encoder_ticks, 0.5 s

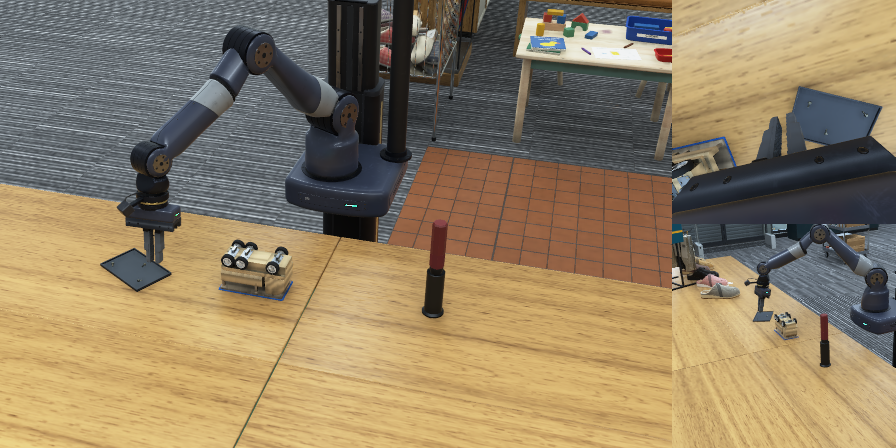R joints 26 55 59 7 56 -31, 621 -249 77, 20 2 -98, 3 -100 -1, 10. Torso joints 430. Base. Camera 2003 548 1120, -82 -23 -53, -27 96 1
2347,2669,2725,2133,2685,1691,10,430,0,0,2048

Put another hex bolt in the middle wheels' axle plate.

2361,2916,2277,2055,3077,2079,10,430,0,0,2048
